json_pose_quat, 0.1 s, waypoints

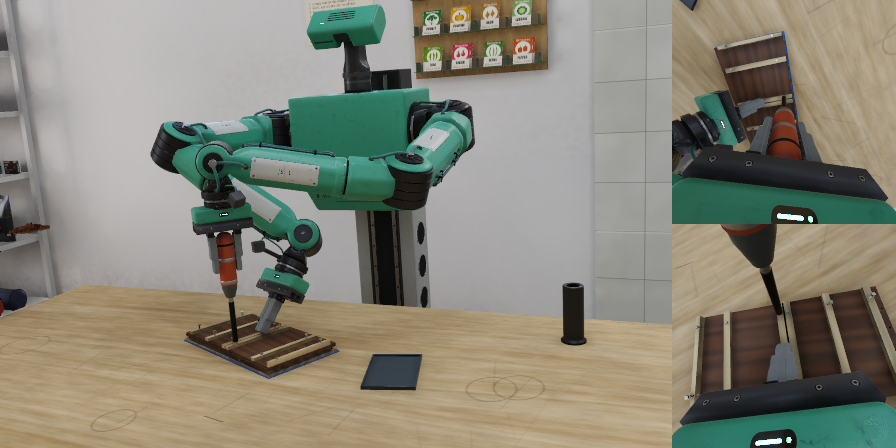R 590 -18 40, 56 -26 -79, -41 -91 1, 0. L 653 -46 189, -1 -1 -100, 70 -71 0, 34. Base. Camera 1798 759 528, -88 -43 -19, -42 90 -8
{"right": {"position": [0.590, -0.018, 0.040], "rotation": [0.072, 0.925, -0.198, 0.317], "gripper": 0.000}, "left": {"position": [0.653, -0.046, 0.189], "rotation": [0.001, 0.925, 0.381, -0.005], "gripper": 0.034}, "base": [0.000, 0.000, 0.000]}

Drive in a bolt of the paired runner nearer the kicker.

{"right": {"position": [0.590, -0.019, 0.038], "rotation": [0.067, 0.924, -0.200, 0.318]}, "left": {"position": [0.653, -0.046, 0.185], "rotation": [0.002, 0.924, 0.383, 0.001], "gripper": 0.000}, "base": [0.000, 0.001, 0.000]}
